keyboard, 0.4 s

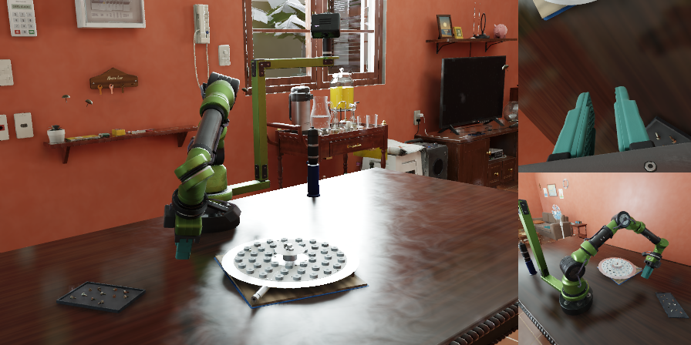R -173 385 1056, -22 84 49, 11 52 -85, 24. Camera 1228, -1 21 98, 100 3 0

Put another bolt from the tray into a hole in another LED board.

> a25 f4 s16 k8 e14 j5
